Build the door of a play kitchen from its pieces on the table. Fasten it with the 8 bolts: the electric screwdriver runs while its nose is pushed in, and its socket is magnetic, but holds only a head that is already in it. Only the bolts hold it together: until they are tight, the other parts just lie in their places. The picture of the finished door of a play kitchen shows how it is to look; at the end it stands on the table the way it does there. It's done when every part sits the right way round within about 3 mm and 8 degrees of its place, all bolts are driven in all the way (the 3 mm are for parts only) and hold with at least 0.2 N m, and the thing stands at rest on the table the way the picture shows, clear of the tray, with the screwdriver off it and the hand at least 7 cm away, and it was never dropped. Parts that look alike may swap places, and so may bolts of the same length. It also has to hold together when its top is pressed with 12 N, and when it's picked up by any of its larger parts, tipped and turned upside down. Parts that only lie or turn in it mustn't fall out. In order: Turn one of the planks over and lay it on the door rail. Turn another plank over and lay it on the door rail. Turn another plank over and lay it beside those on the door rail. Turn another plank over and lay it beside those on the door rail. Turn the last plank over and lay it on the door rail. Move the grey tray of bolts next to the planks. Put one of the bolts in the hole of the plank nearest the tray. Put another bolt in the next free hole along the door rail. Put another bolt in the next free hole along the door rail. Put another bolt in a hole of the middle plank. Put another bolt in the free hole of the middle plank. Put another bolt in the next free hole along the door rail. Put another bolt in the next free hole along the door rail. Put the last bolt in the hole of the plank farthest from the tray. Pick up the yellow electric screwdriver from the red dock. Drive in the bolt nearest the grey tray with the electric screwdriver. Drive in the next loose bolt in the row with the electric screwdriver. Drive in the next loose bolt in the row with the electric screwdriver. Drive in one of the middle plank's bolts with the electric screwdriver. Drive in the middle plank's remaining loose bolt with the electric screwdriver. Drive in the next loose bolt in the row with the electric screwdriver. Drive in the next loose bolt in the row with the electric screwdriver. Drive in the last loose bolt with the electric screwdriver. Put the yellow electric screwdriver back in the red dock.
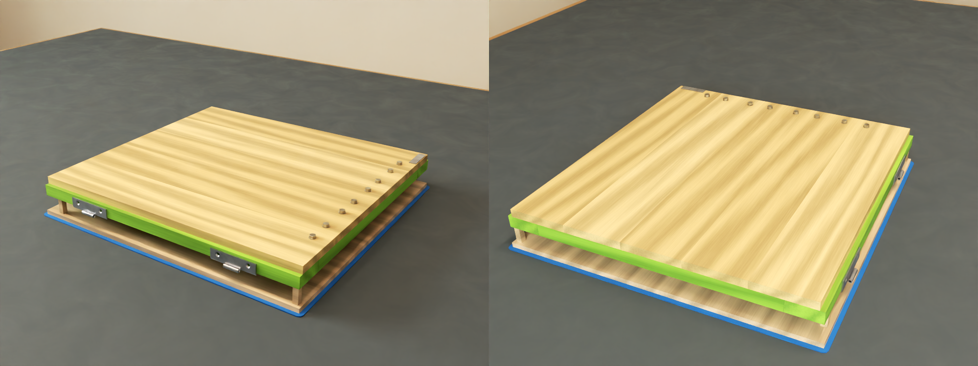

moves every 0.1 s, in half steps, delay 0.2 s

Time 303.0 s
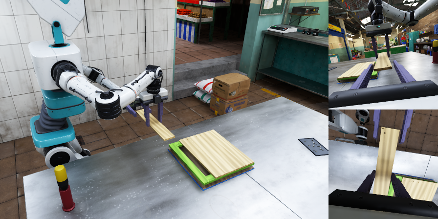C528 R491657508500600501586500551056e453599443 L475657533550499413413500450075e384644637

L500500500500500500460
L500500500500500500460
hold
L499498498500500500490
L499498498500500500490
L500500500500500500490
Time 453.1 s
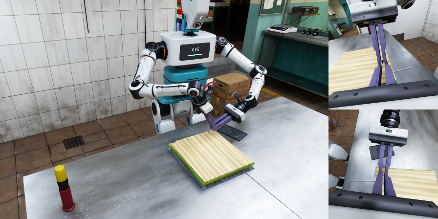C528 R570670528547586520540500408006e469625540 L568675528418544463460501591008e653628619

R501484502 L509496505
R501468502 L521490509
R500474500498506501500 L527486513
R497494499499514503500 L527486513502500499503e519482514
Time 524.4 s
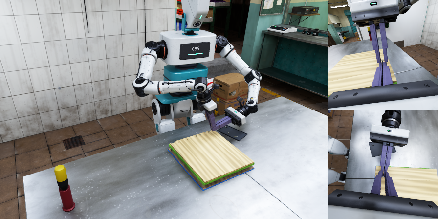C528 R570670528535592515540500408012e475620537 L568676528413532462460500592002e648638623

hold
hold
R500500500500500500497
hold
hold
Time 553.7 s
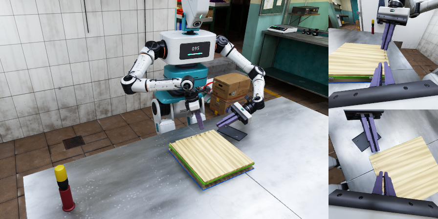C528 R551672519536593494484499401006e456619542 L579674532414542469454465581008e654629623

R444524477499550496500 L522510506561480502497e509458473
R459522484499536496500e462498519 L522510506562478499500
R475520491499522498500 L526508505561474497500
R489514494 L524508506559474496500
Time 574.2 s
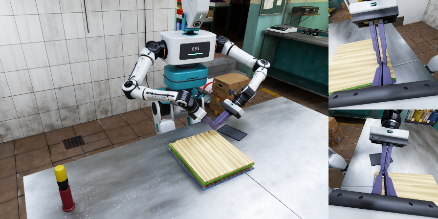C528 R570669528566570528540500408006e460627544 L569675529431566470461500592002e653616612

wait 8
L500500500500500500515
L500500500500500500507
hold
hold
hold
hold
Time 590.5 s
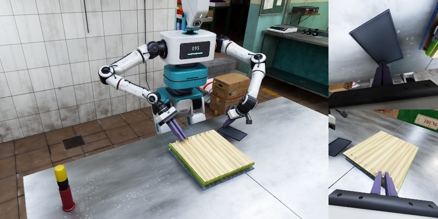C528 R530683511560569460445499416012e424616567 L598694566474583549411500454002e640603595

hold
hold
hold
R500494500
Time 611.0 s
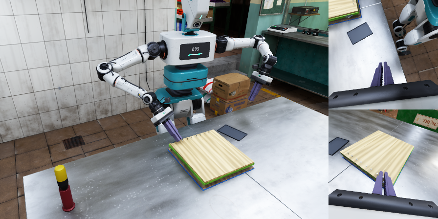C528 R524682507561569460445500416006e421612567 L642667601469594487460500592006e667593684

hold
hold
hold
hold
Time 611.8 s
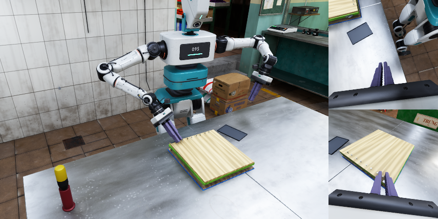C528 R524683507560569460445500416012e421612567 L642667601469594487460500592006e667593684

R502482499
R500482500
R498478501
R497474499
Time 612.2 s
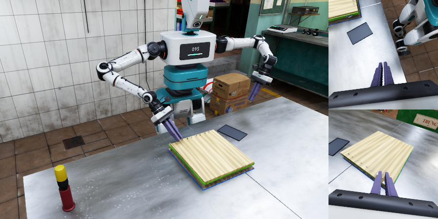C528 R524679507560569460445500416012e421610568 L642667601469594487460500592006e667593684

R499472498
R502472499
R501482502
hold
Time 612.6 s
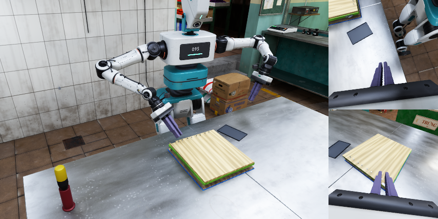C528 R524673507560569460445500416012e420608568 L642667601469594487460500592006e667593684

hold
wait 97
L499500498 B500500497
R493500498 L497500493500502500500 B500500491
R481500501500504500500 L494500485500504500500 B500500483
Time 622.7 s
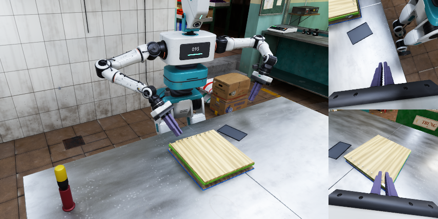C528 R524673507560569460445500416012e419607568 L642667601469594487461500592006e667593684

R473502502500506500500 L492500480500506500500 B500500476
R472500505500506500500 L489500478500506500500 B500500469
R472500505500506500500 L489500478500506500500 B500500462
R470500505500506500500 L487500479500506500500 B500500456
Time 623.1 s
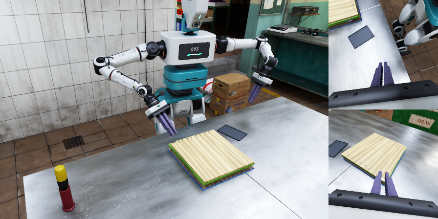C528 R512673509557569455438500422012e412603579 L638667592468594489469500595006e671594669

R472500507500506500500 L487500479500506500500 B500500450
R475500508500506500500 L488500481499506498500 B500500444
R476502510500504500500 L486500482499506498500 B500500439
R476502510500504500500 L485500484500504500500 B500500435
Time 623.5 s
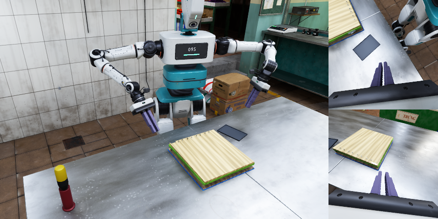C528 R490672514549569446426500433012e405599595 L628667576466594495485500599006e673595650

R480500510500504500500 L487500488500504500500 B500500430
R484498508500504500500 L487500490500504500500 B500500426
R485500510500504500500 L487500490500504500500 B500500423
R488500509500504500500 L488498492e496494484 B500500421
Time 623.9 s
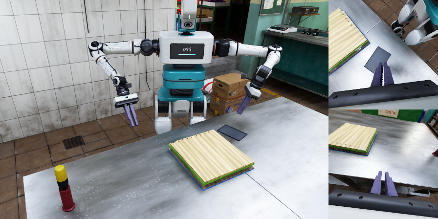C528 R457673531533569436411500454012e396593633 L606667553467594504512500599006e669596608

R490500508 L491498495498502501500 B500500419
R492502507500502500500 L494500496498502501500 B500500418
R493502505500502500500 L495502498 B500500417
R497500503 L495500498 B500500417
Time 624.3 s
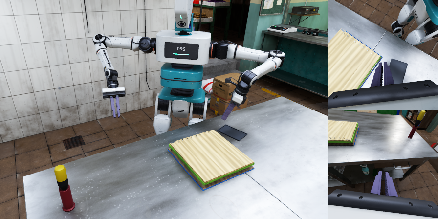C528 R430673555515569429402500480012e398590669 L579667537468594513538500593006e654595574

B500500418
B500500419
R500498496 L504500500 B500500421
R502500493 L506500500 B500500423
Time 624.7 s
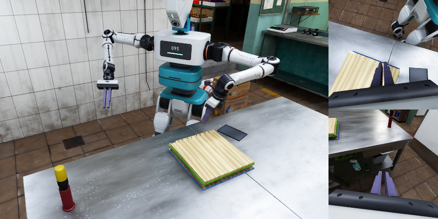C528 R410673585496569428400500505012e408590703 L550667529473594520560500580006e632595546

R503500490500498500500 L509500501500498500500 B500500426
R505500490 L509500501 B500500430
R506500487500498500500 L513500499500498500500 B500500435
R504500483500496500500 L514500499500496500500 B500500439
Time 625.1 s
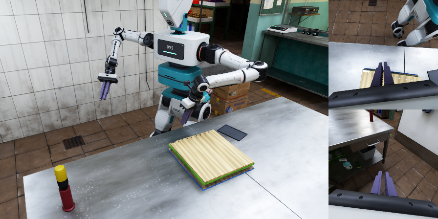C528 R400673614480569430404500528012e424591729 L524667529478594526576500565006e609595527

R503500480500496500500 L516500498500496500500 B500500444
R502500478500496500500 L518500497500496500500 B500500450
R502500478500494500500 L520500496500494500500 B500500457
R503500475500494500500 L521500494500494500500 B500500463
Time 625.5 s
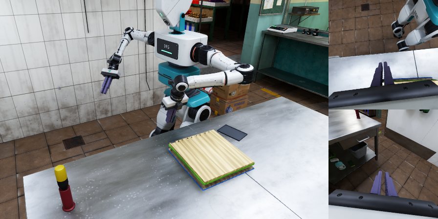C528 R397673633470569434409500541012e436594742 L508667531482594529585500553006e594595519

R500500474500496500500 L521500494500494500500 B500500469
R500500472500494500500 L521500494500494500500 B500500476
R501500470500494500500 L523500493500494500500 B500500483
R501500470503494501500 L525500492500494500500 B500500491
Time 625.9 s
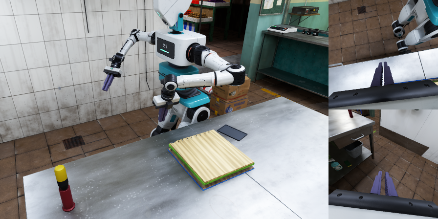C528 R397673644465569436412500548012e447601752 L499667534484594530589500546006e584594514

R501498470503494501500 L527500492500494500500 B502500497
R500498472500494500500 L523502493500494500500 B509500500
R501502480 L515502494 B521500500
R497504488500498500500 L505502496 B534500500
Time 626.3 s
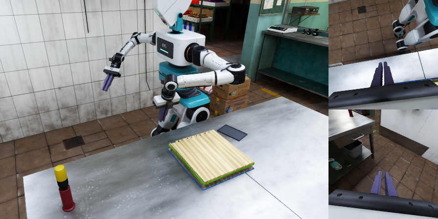C528 R397672642466569436411499546012e446605751 L501667533484594530588500548006e586593516

R497502493 L501502497 B545500500
B553500500
L500500500 B559500500
L498500501500498500500 B562500500
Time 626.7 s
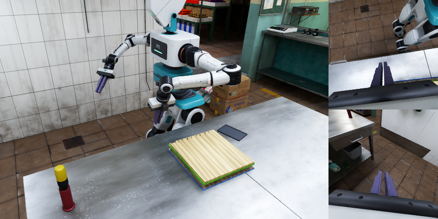C528 R382672630467569436411499545012e428608739 L489667524483594529587500549006e572593507

B563500500
B561500500
L502500499 B557500500
B551500500
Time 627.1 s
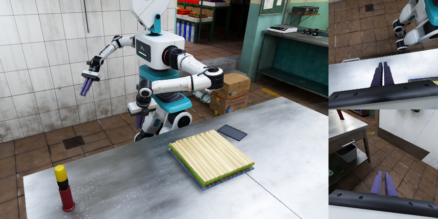C528 R359673617467569436410499545012e404607726 L465667511483594529587500550006e548593494

B543500500
B532500500
B519500500
B507500501
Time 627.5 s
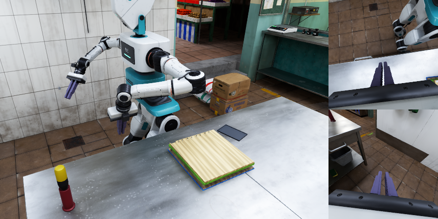C528 R340673606468569436410499545012e387607716 L447667500483594529587500550006e531593484

R504498499 L504498500 B501500504
R503498492500498500500 L508498499 B499500509
R500500483500496500500 L514500497500496500500 B500500516
R501502476500496500500 L517500495500494500500 B500500523
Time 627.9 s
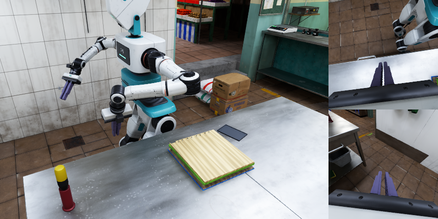C528 R338673603468569435410499544012e384608714 L446667498483594529586500551006e532593484

R502500473500494500500 L522500496500494500500 B501500529
R504498473500494500500 L524500495500494500500 B501500535
R504500473500494500500 L524502495500494500500 B500500542
R507500474500494500500 L523502498500496500500 B500500548
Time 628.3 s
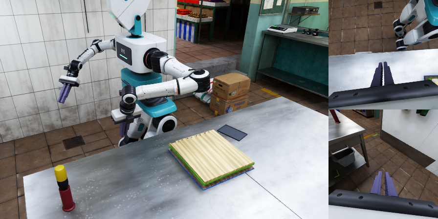C528 R339673590475569432406499535012e377611706 L456667496480594527581500559006e543592490

R508498476500496500500 L523500499500496500500 B500500553
R506500476500496500500e491508482 L520500501500494500500 B500500557
R506500478500496500500 L518500502 B500500562
R508500482500496500500 L518500502502496499500 B500500567
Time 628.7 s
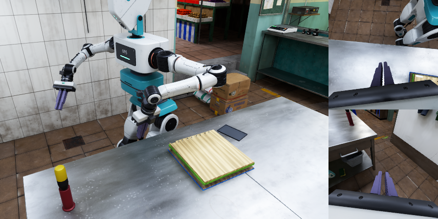C528 R346673562489569429401500514012e359615680 L481667494475594522567501574006e569590510

R510500483500496500500 L518500502502496499500 B500500571
R509500484500496500500 L516500502500496500500 B500500574
R509500486500496500500 L513500506500496500500 B500500577
R509500490500496500500 L510500505 B500500579
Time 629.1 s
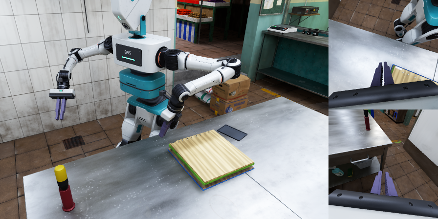C528 R362673532507569428400500490012e346618650 L509667499470594516547500588006e590590537

R508500493 L510500505500498500500 B500500581
R506500493 L508500503500498500500e503506512 B500500583
R507498495500498500500e500500494 L506500504500498500500 B500500584
Le500504504 B500500583
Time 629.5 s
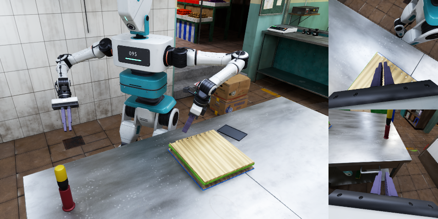C528 R383673508524569432406500467012e341619624 L534667510467594508525500597006e602589561

Re499496498 B500500583
R500502500 Le500506500 B500500583
B500500581
R497502503 L499500498 B500500579
